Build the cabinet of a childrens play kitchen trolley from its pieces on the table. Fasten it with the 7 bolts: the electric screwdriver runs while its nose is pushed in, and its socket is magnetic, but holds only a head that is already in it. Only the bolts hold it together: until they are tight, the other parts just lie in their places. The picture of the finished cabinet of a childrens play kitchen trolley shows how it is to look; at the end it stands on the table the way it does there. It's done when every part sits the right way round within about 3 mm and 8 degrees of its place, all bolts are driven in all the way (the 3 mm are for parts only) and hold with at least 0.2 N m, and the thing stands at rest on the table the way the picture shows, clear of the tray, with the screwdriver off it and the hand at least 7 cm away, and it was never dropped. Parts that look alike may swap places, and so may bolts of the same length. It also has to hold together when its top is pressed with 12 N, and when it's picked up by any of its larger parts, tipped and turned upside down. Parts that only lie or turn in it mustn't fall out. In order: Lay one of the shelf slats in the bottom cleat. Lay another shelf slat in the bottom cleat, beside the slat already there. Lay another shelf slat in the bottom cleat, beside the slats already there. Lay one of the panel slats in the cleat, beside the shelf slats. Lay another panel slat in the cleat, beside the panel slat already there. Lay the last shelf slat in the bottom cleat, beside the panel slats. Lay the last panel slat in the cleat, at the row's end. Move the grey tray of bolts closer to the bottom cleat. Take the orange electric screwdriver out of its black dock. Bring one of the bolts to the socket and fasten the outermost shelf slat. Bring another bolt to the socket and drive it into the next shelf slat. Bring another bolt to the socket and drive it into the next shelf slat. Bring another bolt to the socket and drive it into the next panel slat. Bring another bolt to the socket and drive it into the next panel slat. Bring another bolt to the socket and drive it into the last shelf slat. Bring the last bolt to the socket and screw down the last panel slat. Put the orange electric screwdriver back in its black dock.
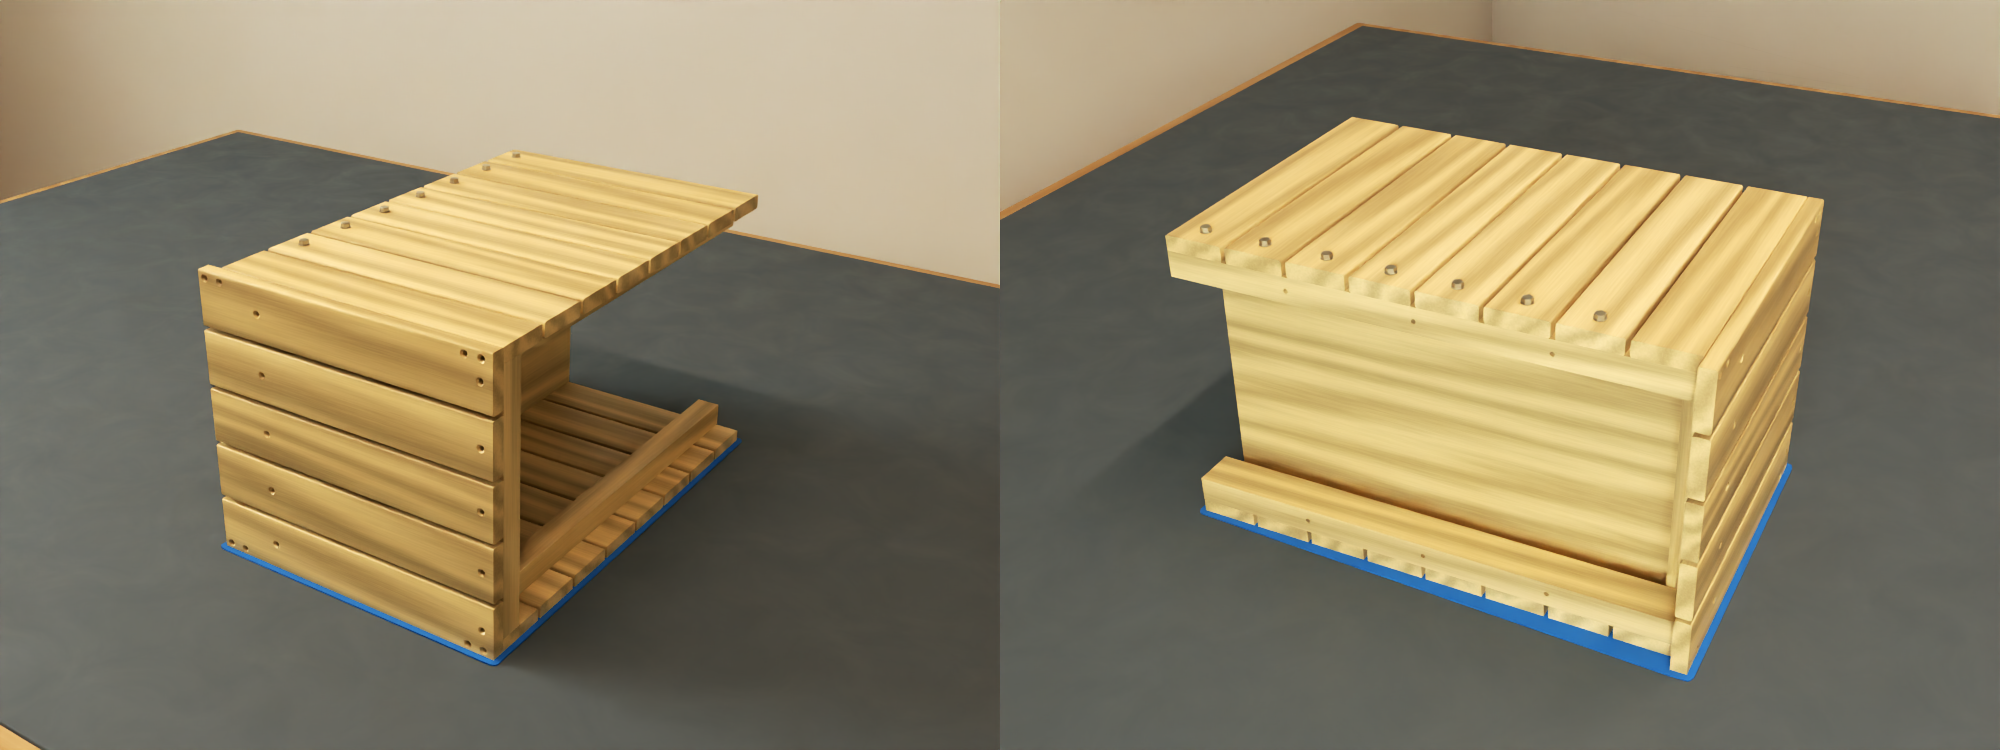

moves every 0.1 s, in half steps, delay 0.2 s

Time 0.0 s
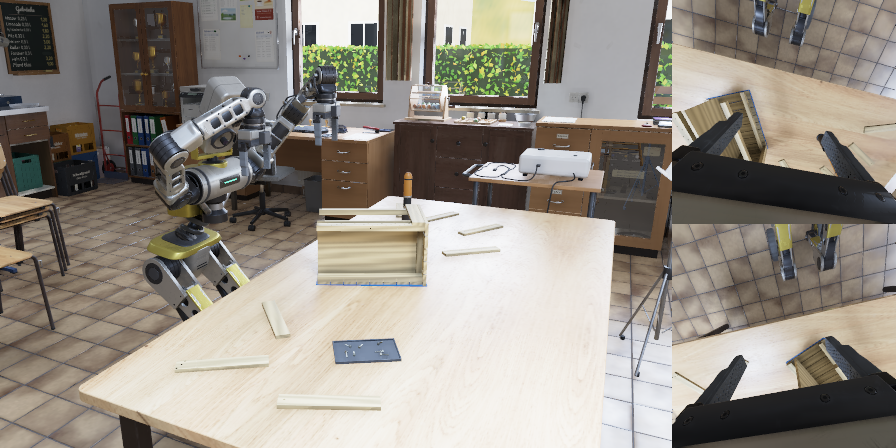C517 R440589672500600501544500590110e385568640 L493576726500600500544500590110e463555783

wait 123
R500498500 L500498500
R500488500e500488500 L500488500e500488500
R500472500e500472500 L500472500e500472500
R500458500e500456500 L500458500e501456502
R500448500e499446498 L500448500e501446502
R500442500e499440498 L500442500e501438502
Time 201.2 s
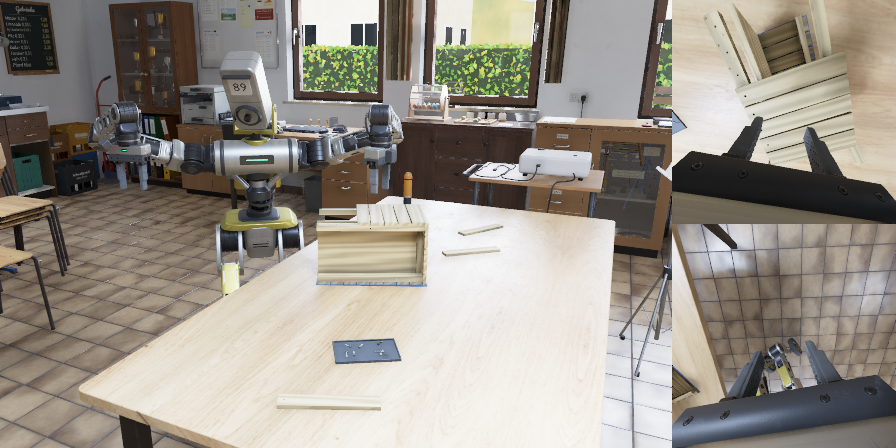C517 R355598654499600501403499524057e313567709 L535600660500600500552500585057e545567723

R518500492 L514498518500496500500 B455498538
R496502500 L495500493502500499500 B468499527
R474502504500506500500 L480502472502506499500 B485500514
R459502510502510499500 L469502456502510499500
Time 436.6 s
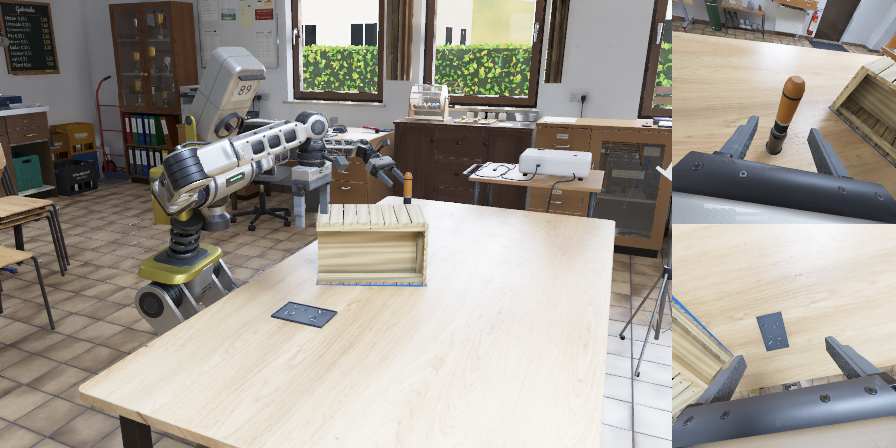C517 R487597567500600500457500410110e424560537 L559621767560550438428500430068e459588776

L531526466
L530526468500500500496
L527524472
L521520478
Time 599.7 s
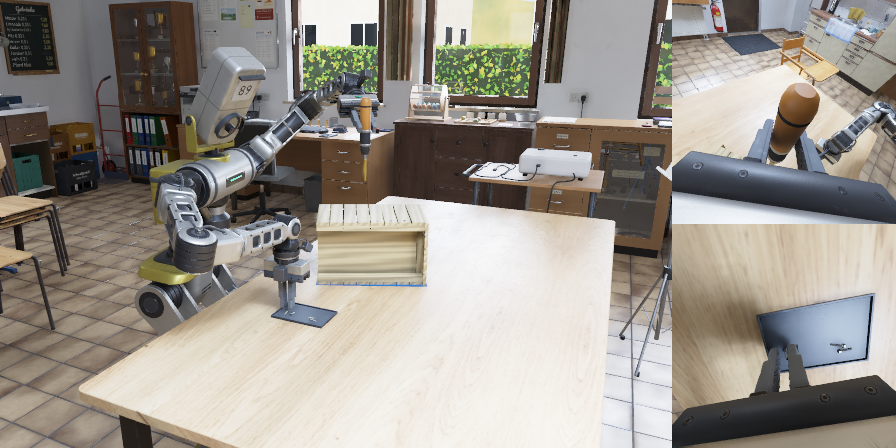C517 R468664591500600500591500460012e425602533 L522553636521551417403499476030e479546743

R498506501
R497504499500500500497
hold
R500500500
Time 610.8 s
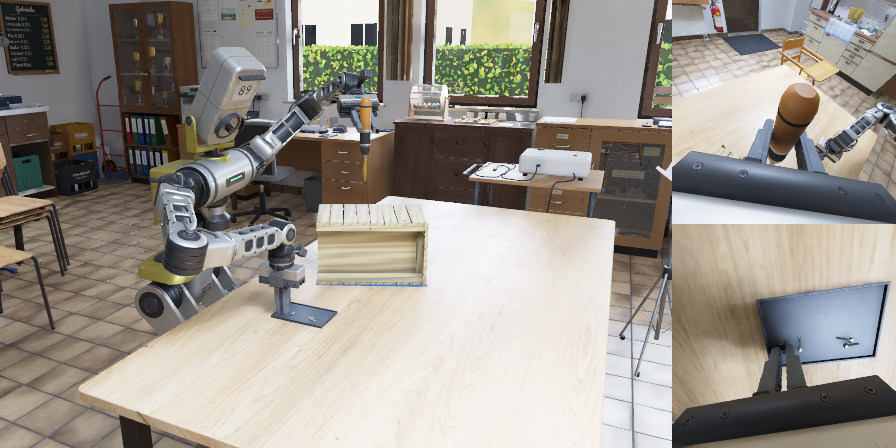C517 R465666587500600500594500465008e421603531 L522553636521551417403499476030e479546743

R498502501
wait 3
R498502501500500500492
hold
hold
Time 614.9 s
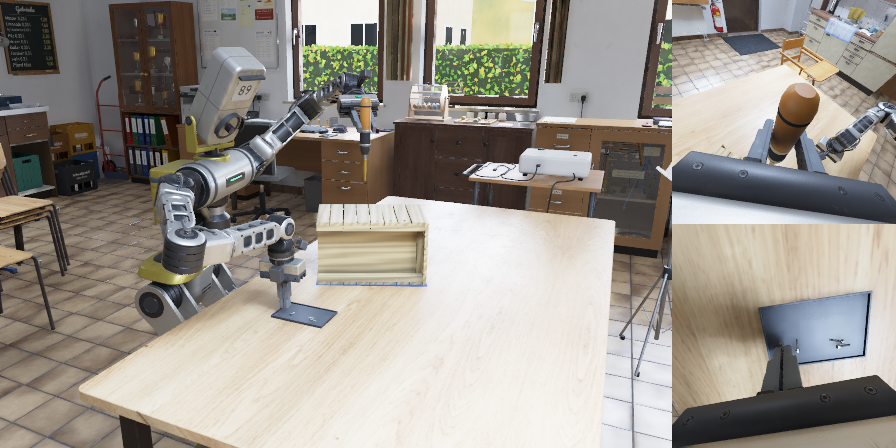C517 R468660590506600505593497463002e420602531 L522553636521551417403499476030e479547743

R560434557542516465500
R561430559545516467500
R560428562545514467500
R560426562545512467500
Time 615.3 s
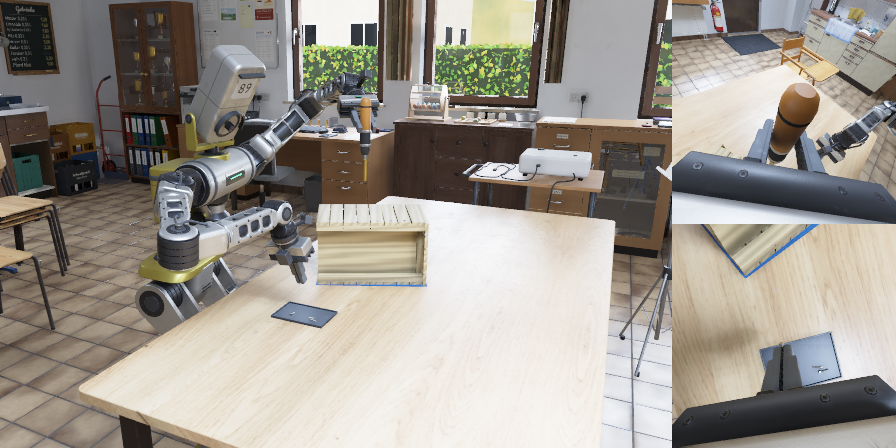C517 R479647601529591529587488451002e417599530 L522553636521551417403499476030e479546743

R559424560545512468500
R561422559546512470500e520514507
R559420560546510470500
R559418558549508471500
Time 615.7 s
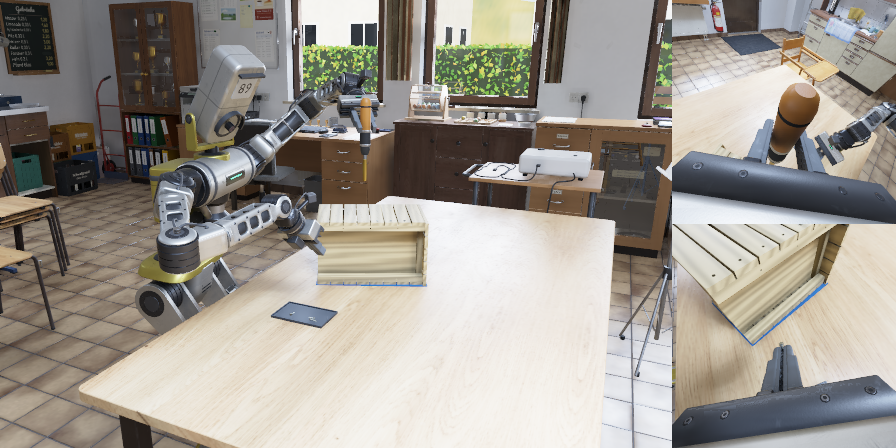C517 R493630614552568551578486439002e418602530 L522553636521551417403499476030e479546743

R558420556547506472500
R558428552543506474500
R553444550537506478500
R548462547528504484500
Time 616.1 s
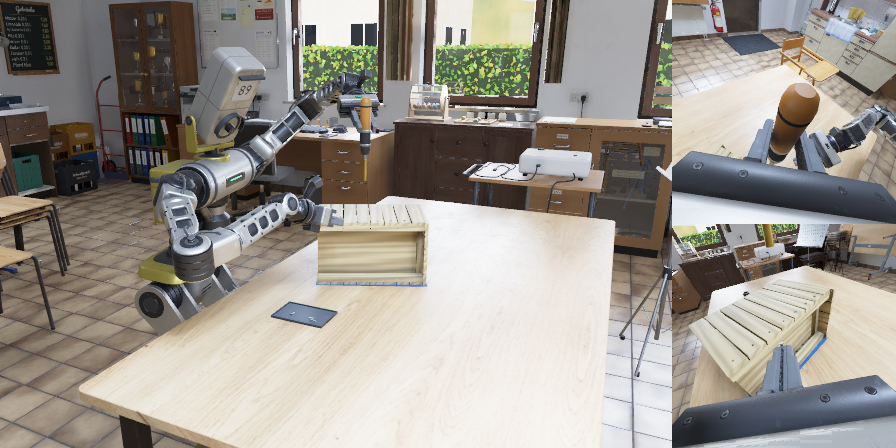C517 R505613626567535566572494430002e425608534 L522553636521551417403499476030e479546743

R544480543518502491500
R537494537
R528502527e530506525
R518504518
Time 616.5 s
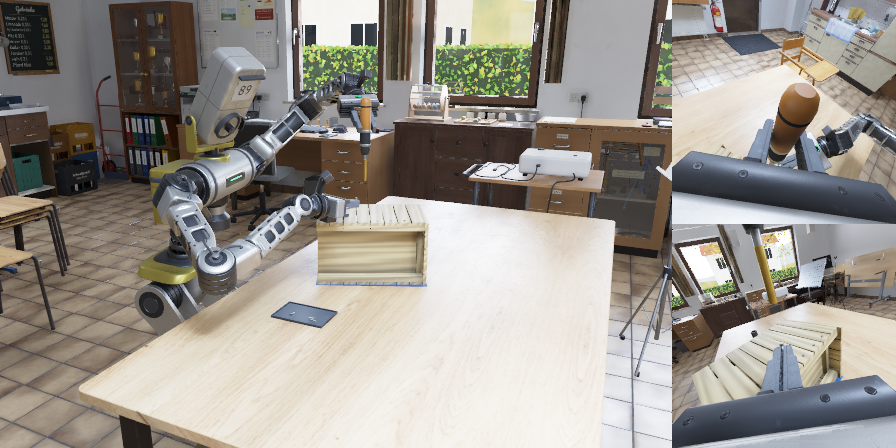C517 R516604637572512569569501428002e435619544 L522553636521551417403499476030e479546743

R508502510
R503502503
hold
hold
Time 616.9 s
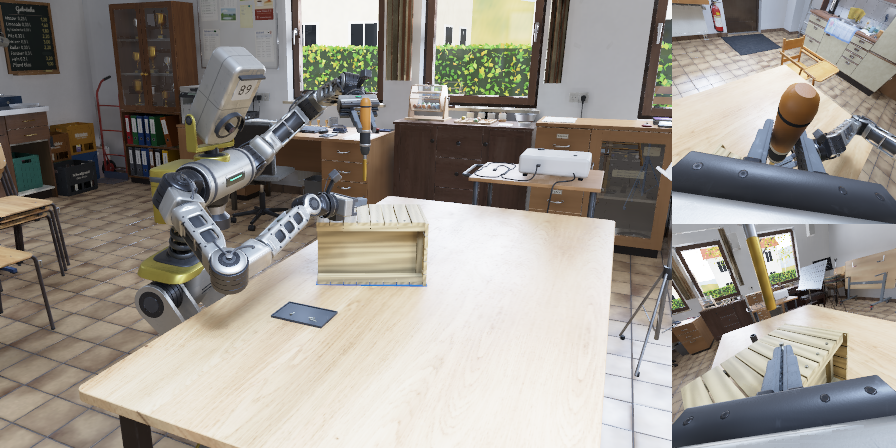C517 R521604641572511569569501428002e440620548 L522553636521551417403499476030e479546743

hold
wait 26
L498508501
L499520503
L501534502
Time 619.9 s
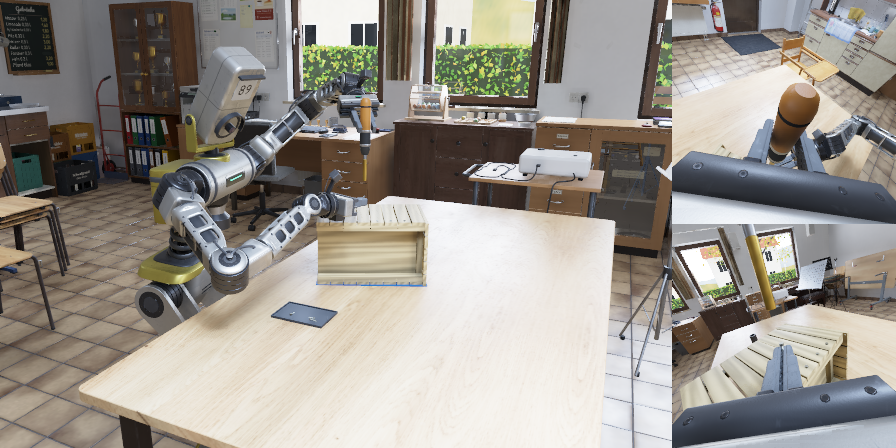C517 R521604641572511569569501428002e440620548 L522553636521551417403500476030e479546743

L501542502e500510511
L501536502
L501522502
L500510500
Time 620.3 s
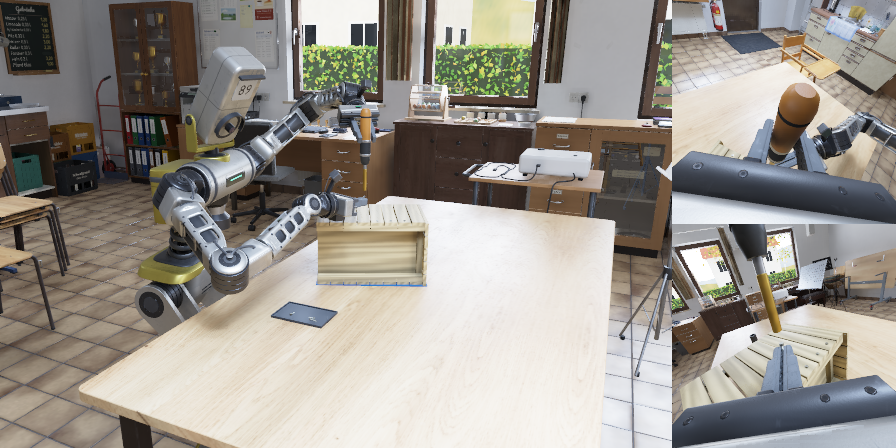C517 R521604641572511569569501428002e440620548 L522561636521551417403499476030e479548745

hold
hold
hold
hold
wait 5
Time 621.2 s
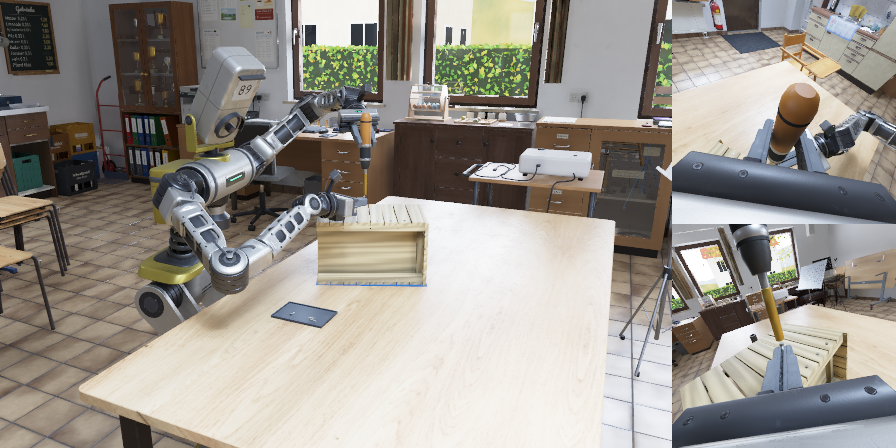C517 R521604641572511569569501428002e440620548 L522563636521551417403499476030e480549746

hold
L500500500
L500502500
L500504500
L498504501
L497506499
L499508498
L500508500
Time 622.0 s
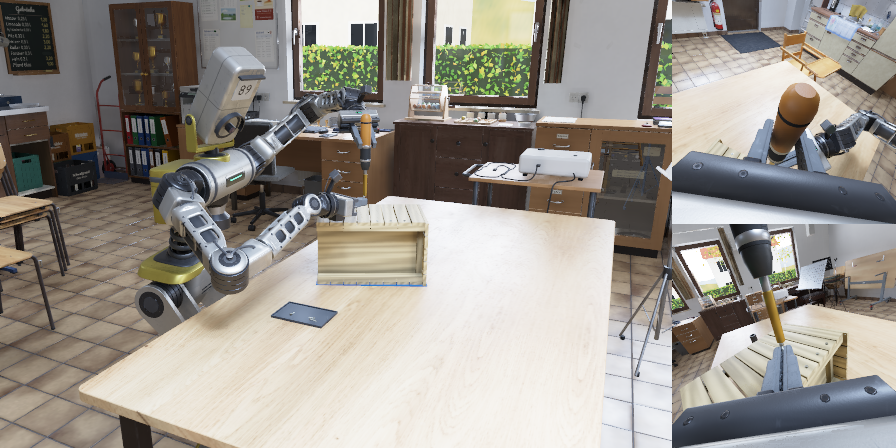C517 R521604641572511569569501428002e440620548 L522564636521551417403499476030e480550746

L500508500
L498508501
L498508501
L500508500
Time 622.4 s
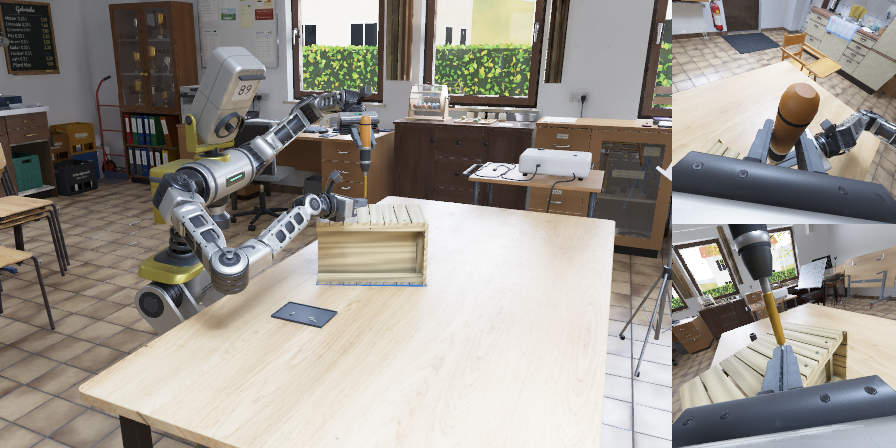C517 R521605641572512569569501428002e440620548 L522565636521551416403500476030e480550746

L500510500
L500512500
L500512500
L500512500
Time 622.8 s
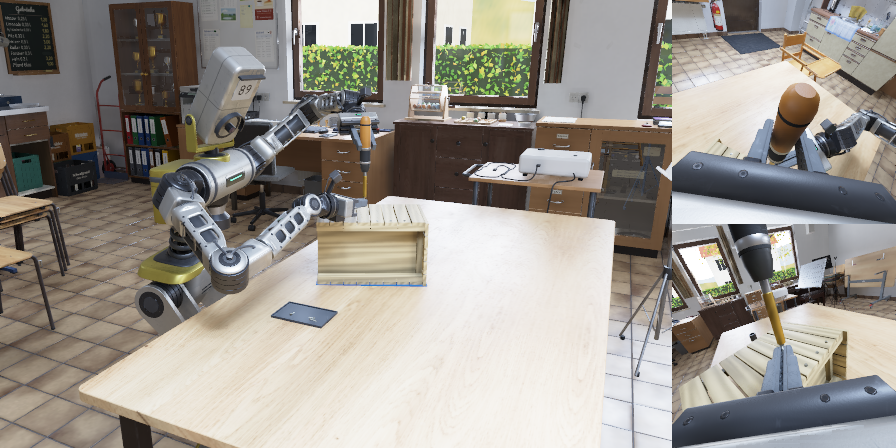C517 R521605641572512569569501428002e440620548 L522566636521551416403500476030e480550746

L500514500
L500508500
L500504500
L500500500
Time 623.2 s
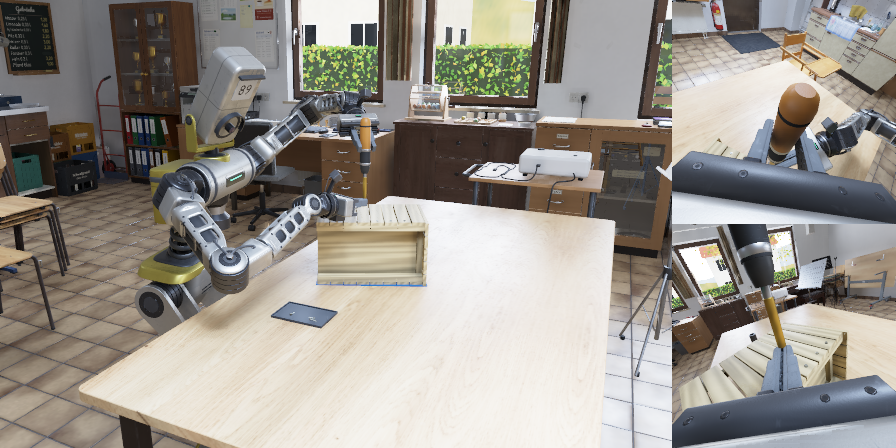C517 R521605641572512569569501428001e440620548 L522567636521551416403500476030e480550746

L500498500
L500498500
hold
hold
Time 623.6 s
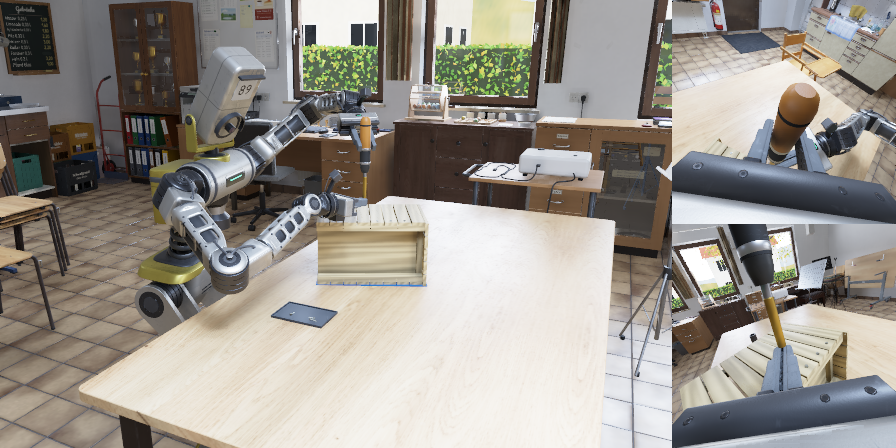C517 R521604641572512569569501428002e440620548 L522566636521551416403499476030e480550746

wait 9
R500498500502500499514
R500498500502500499505
R499498498500500500516 L498498501
R497498497
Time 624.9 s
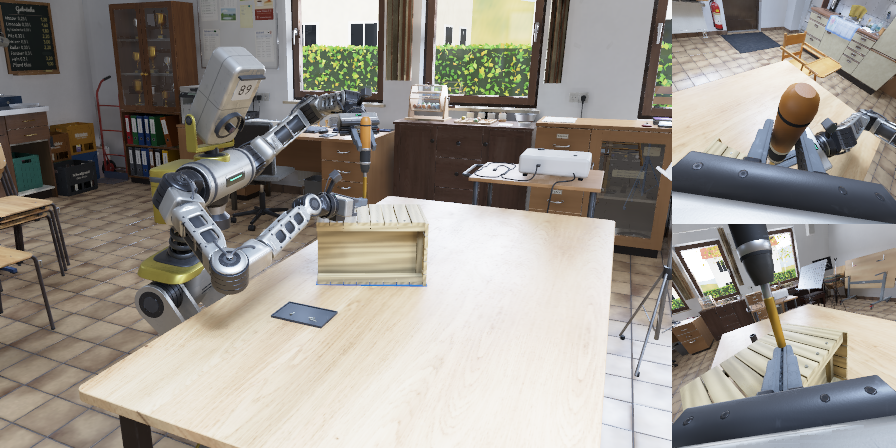C517 R521604641572511569569501428002e440620548 L522566636521551416403499476030e480550746

R492498492499500498540 L500498500
R485502485
R477502477500500500521
R471502471 L497504499
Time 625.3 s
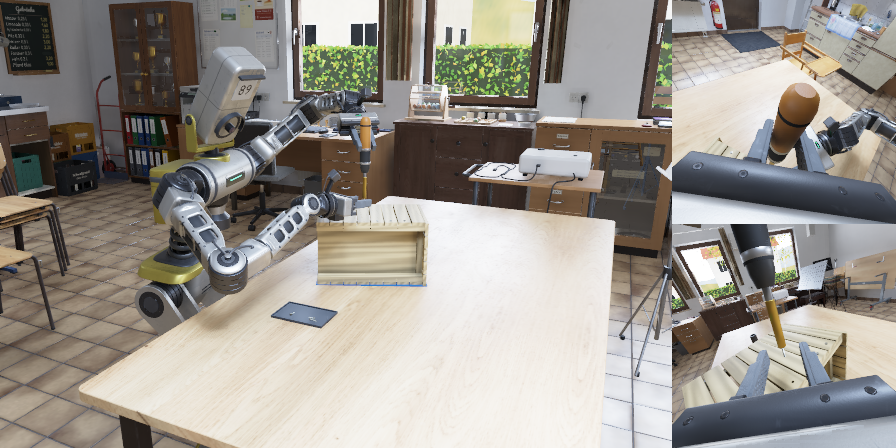C517 R520604640572511569569500428042e439620548 L522566636520551417403499476030e480550746

R470502469500500500507 L498514501
R475502476 L501528502
R483500485 L503536501
R492500492 L502534499
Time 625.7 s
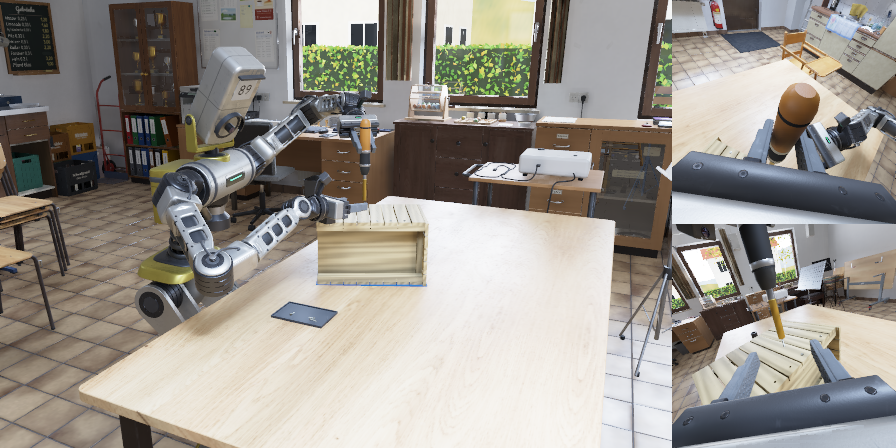C517 R514604634572511569569501428070e432619542 L522568636521551417403500476030e480551746

L499530498
L500522500
L500512500
hold
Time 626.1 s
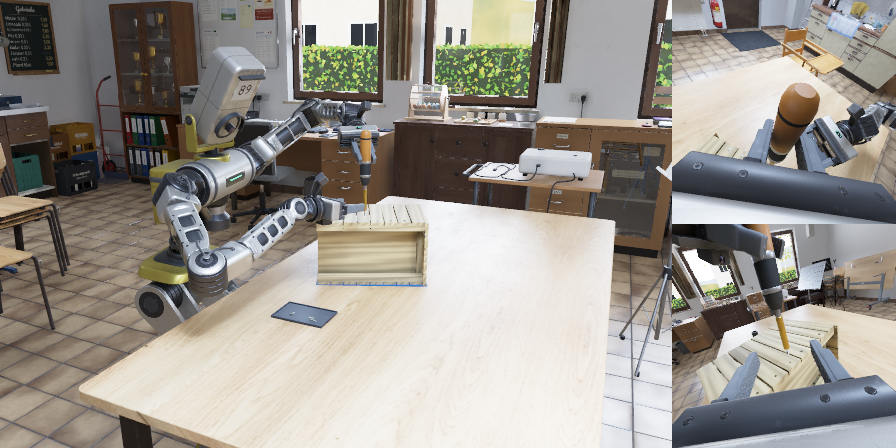C517 R512604632572511569569501428070e429618540 L522576636520551417403499476030e481553747

hold
hold
hold
hold
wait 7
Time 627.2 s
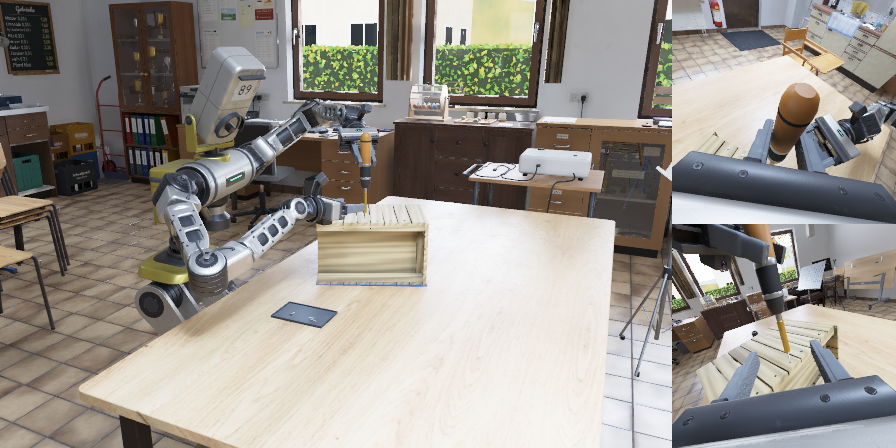C517 R512604632572511569569501428070e430618540 L522577636521551417403499476030e481554747

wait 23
L498500501
L498502501
L498504501e496496502
L498506501
L497506499
L498508501
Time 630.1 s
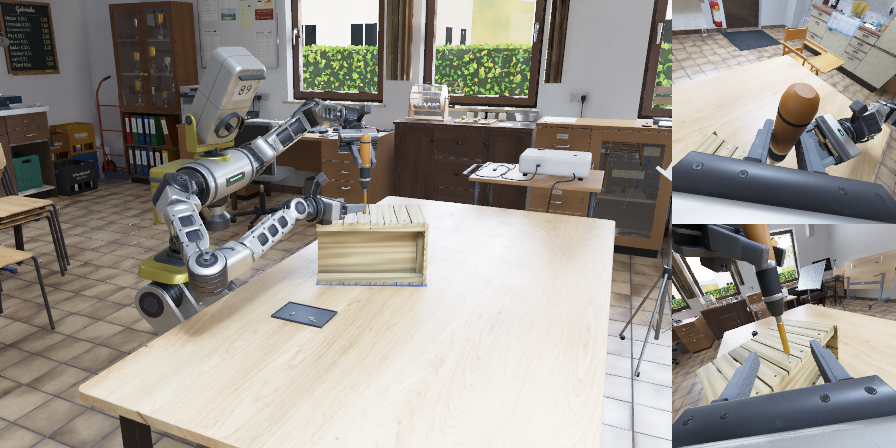C517 R512604632572511569569501428070e430618540 L522578636520551417403499476030e481553747

L498508501
L500506500
hold
hold
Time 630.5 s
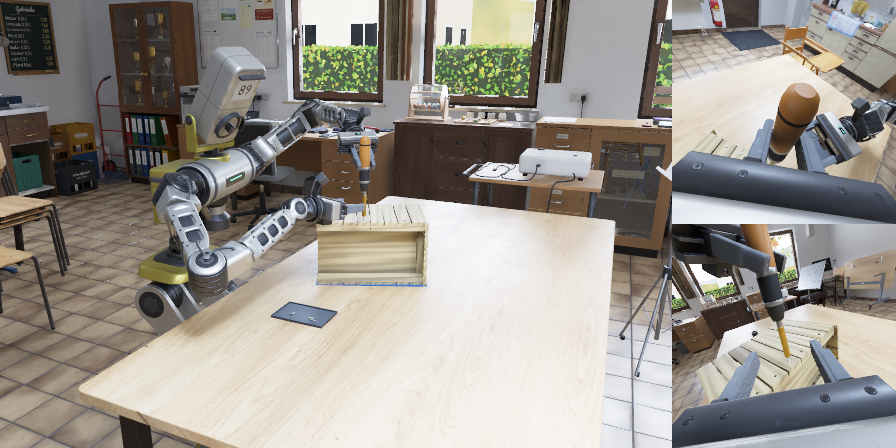C517 R512604632572511569569501428070e430618540 L522579636521551417403499476030e481554748

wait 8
L498500501
L498502501
L498504501
L500506500
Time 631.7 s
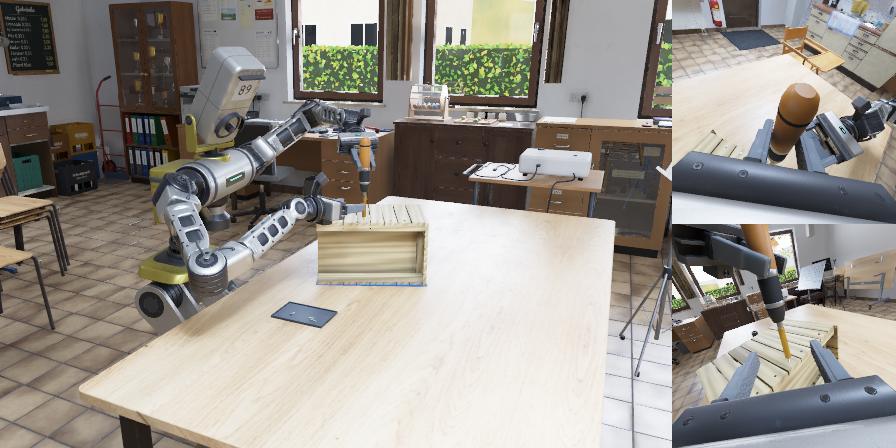C517 R512604632572511569569501428070e430618540 L521580636520551417403499476030e481554748

L500508500
L500508500
L498508501
L498512501
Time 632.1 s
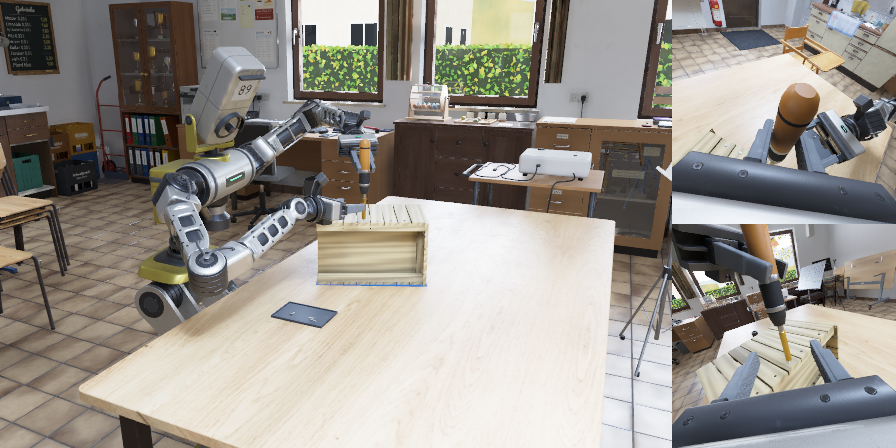C517 R512604632572511569569501428070e430618540 L521581636521551417403499476030e481554748

L500514500503502501500
L500516500
L500516500
hold
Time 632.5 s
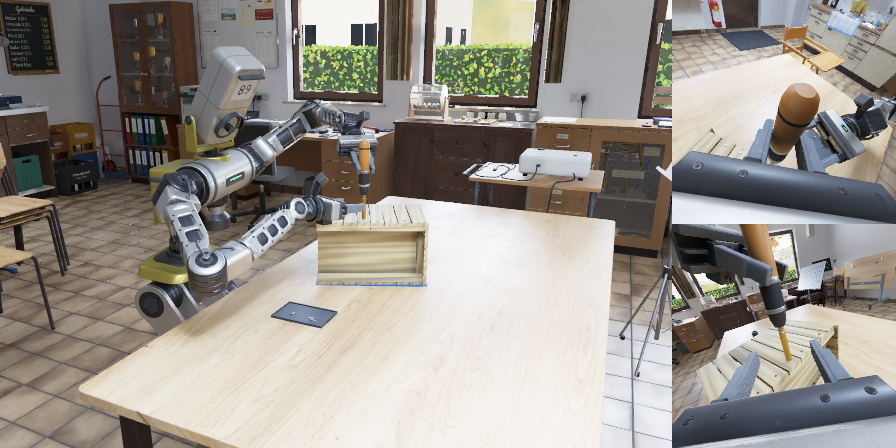C517 R512604632572511569569500428070e430618540 L521582636520551416403500476030e481554748

L500514500
hold
L500514500
hold
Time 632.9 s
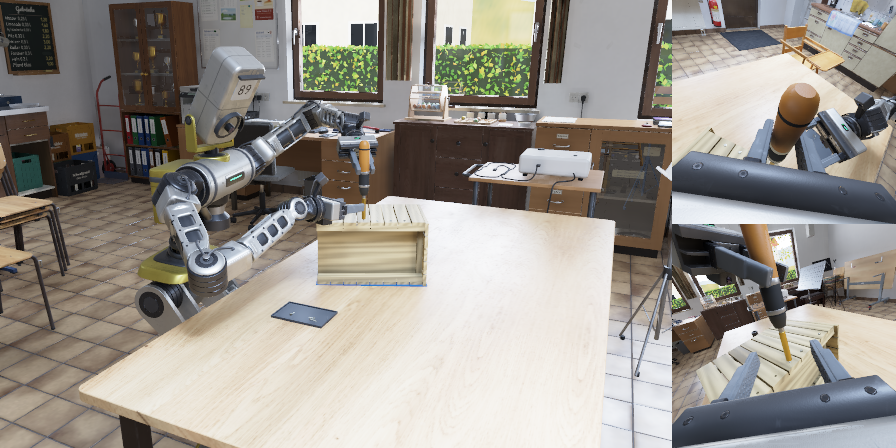C517 R512604632572511569569501428070e430618540 L521582636520551416403500476030e482555748

L500514500
hold
hold
L501514502
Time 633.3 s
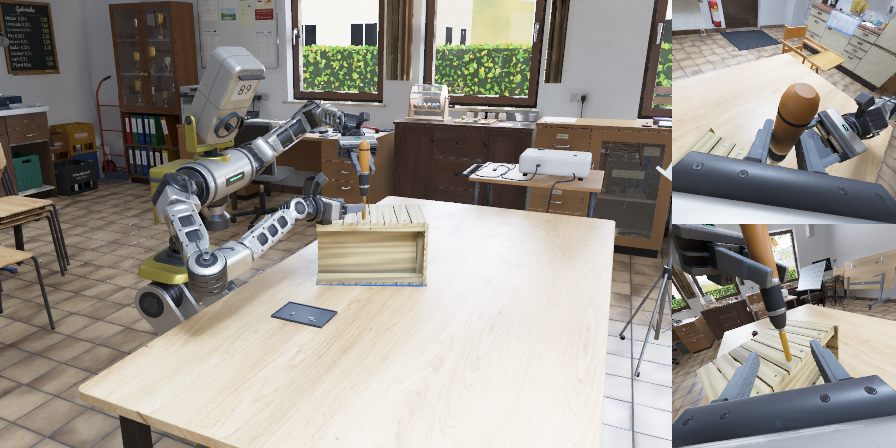C517 R512604632572511569569501428070e430618540 L521582636520551416403500476030e482555748

hold
L500516500
hold
hold
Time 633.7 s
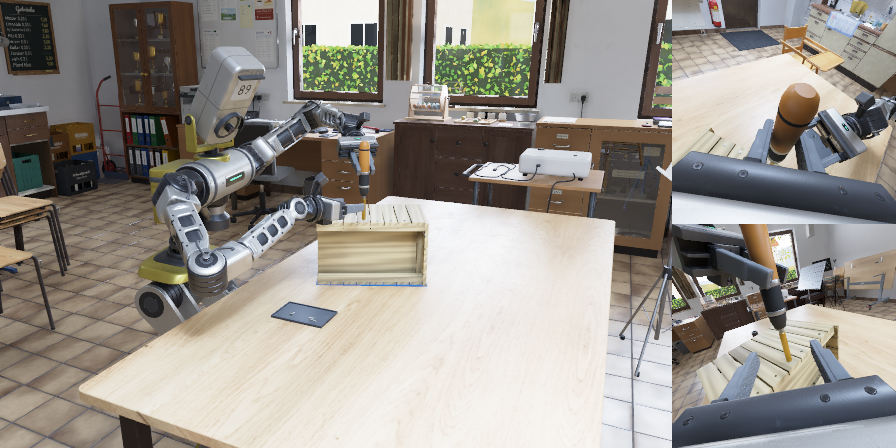C517 R512604632572511569569500428070e430618540 L521583636520551416403500476030e482555748

hold
hold
hold
hold
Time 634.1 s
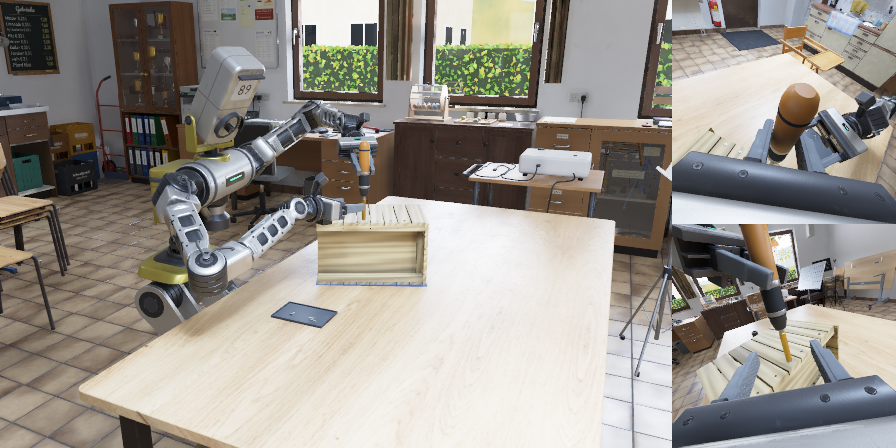C517 R512604632572511569569500428070e430618540 L521583636520551416403500476030e482555748

hold
L498516501
hold
L500516500503500503500
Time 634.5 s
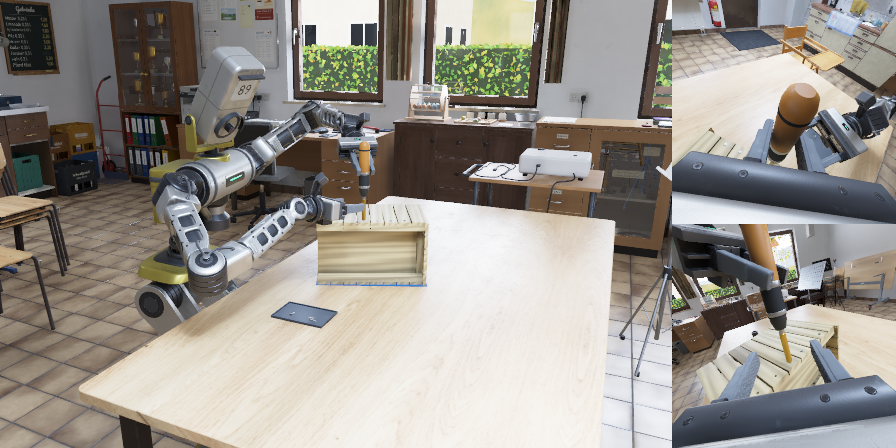C517 R512604632572511569569501428070e430618540 L521583636520551416403500476030e482555748

hold
L500516500
hold
hold
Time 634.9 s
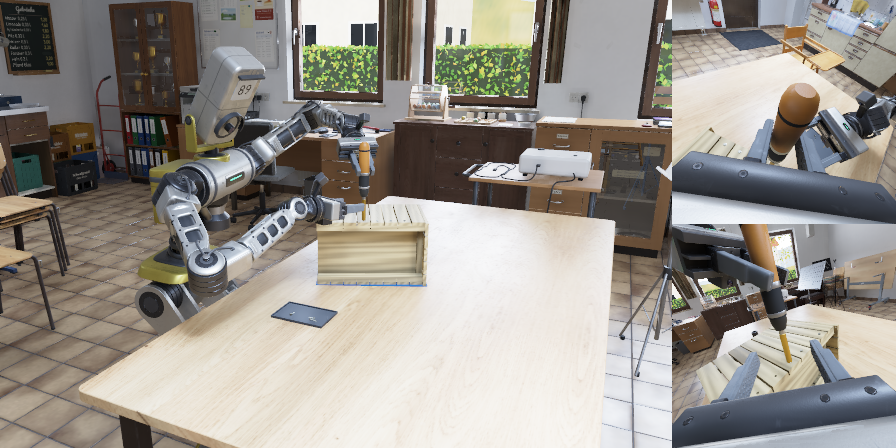C517 R512604632572511569569501428070e430618540 L521583636520551416403500476030e482555748

L500516500
hold
hold
L498516501
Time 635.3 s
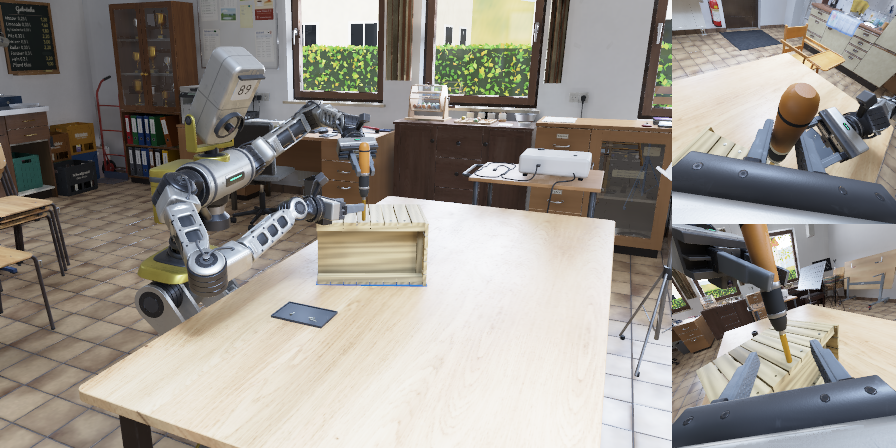C517 R512604632572511569569500428070e430618540 L521583636520551416403500476030e482555748

hold
hold
hold
L501516502
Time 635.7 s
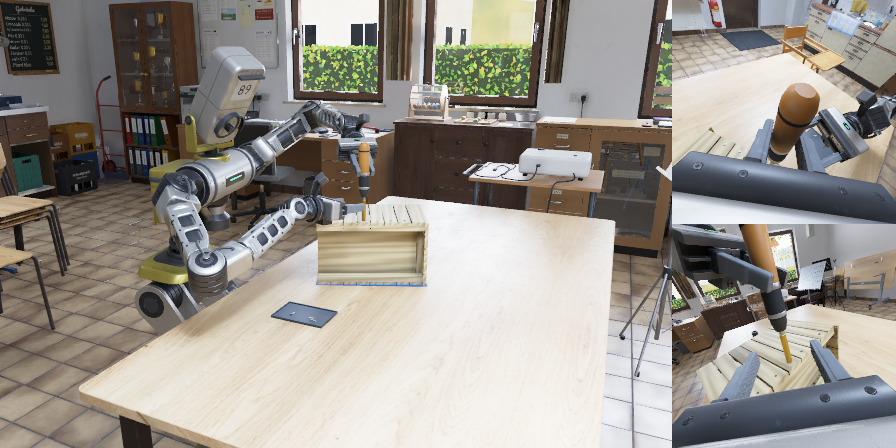C517 R512604632572511569569500428070e430618540 L521584636521551416403500476030e482555748

hold
hold
L500516500
hold
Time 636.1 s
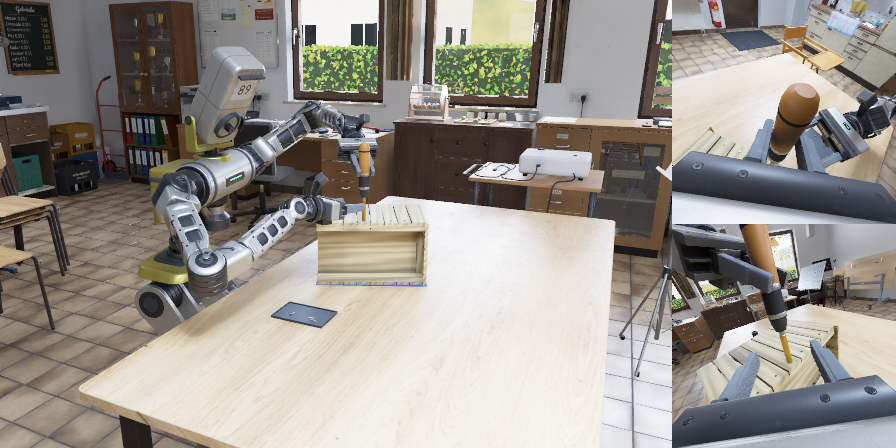C517 R512604632572511569569500428070e430618540 L521584636520551416403500476030e482555748

hold
hold
L500516500
hold
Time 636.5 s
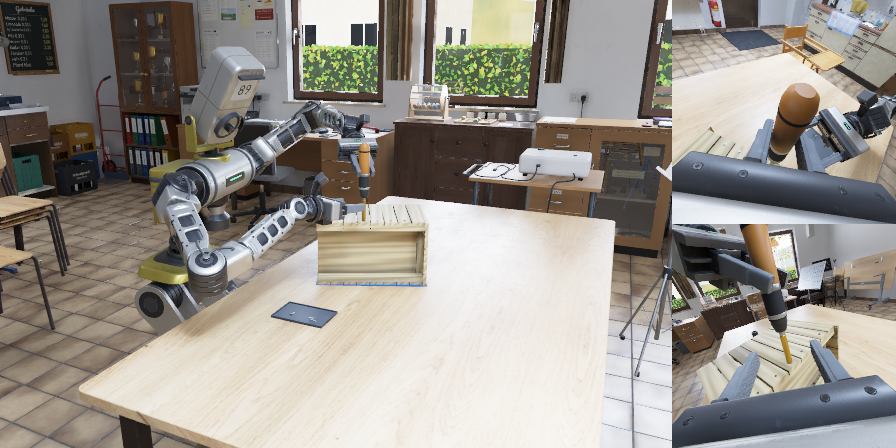C517 R512604632572511569569500428070e430618540 L521584636520551416403500476030e482555748

hold
hold
hold
hold
hold
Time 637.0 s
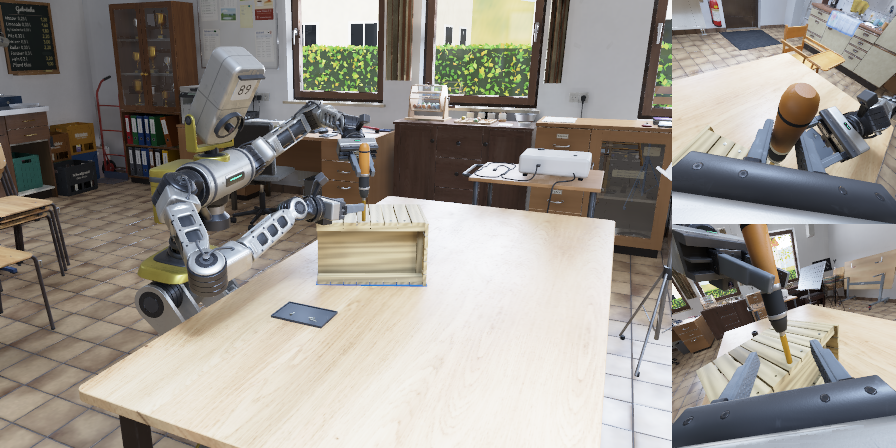C517 R512604632572511569569500428070e430618540 L521584636520551416403500476030e482555748

hold
hold
hold
hold
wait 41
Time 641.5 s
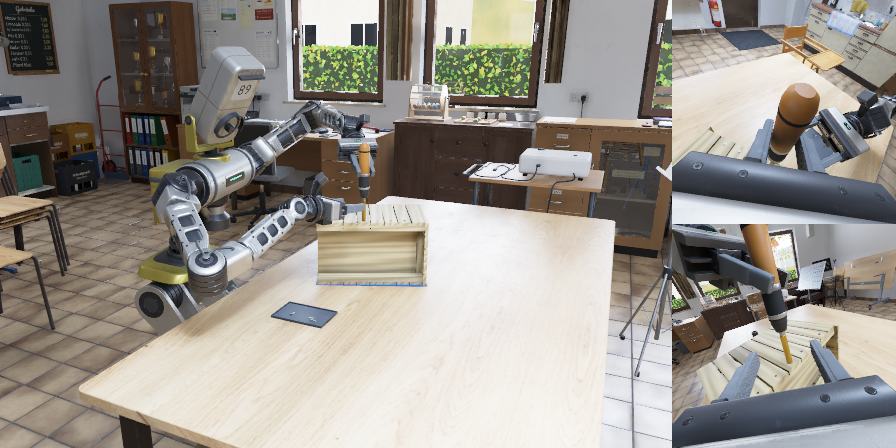C517 R512604632572511569569500428070e430618540 L521584636520551416403500476030e482555748

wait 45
R499498498501500502500
R493494494 L500512500
R488494486505502511500 L500508500503500501500
R480502478507504523500e482478482 L500500500
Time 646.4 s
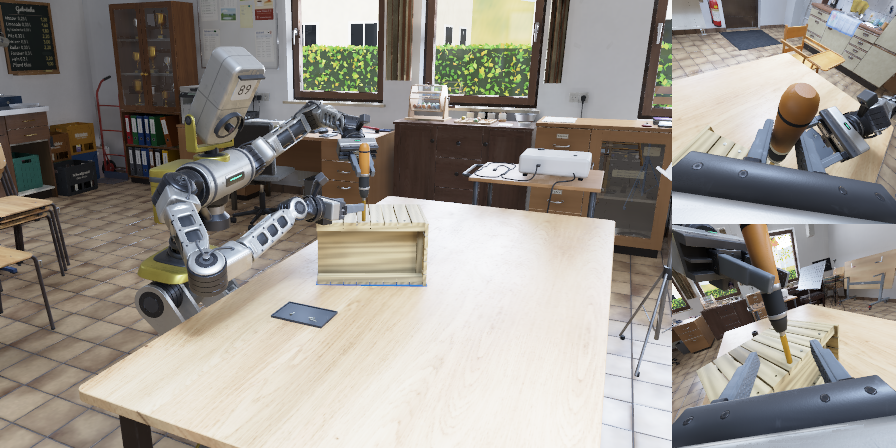C517 R512604632572511569569501428070e429618540 L521584636520551416403500476030e482555748

R474514474512510540500 L498494501
R473532472518514555500 L497486499500500500500
R471544471522518564500e479486487 L494472500
R466550469521522567503 L492456501
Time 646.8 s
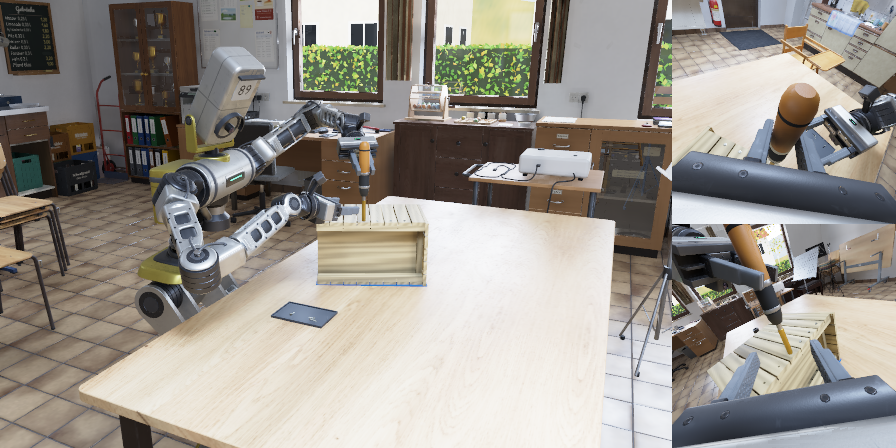C517 R508605628572520567565517426070e426615537 L521583636520551417403500476030e482555748

R466552469519528568500 L490456502
R469556467517532569472 L489452500
R469556467516536569500 L485446500e484476498
R468556465514540566460 L478440500
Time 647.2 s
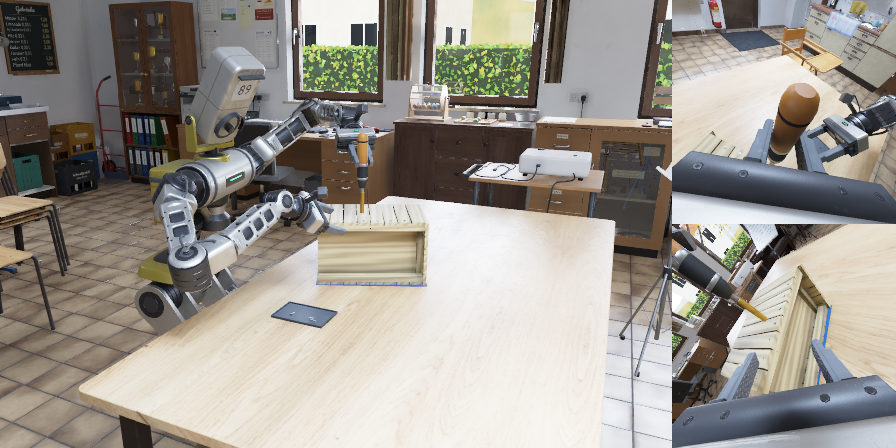C517 R501615621567544560534554423073e421613534 L520576636520551417403500476030e480553748

R468556464511546565471e501490497 L477440501
R464556465509550563478 L480444499
R461556464506556562500 L483452501
R461558464504560561500 L486458502
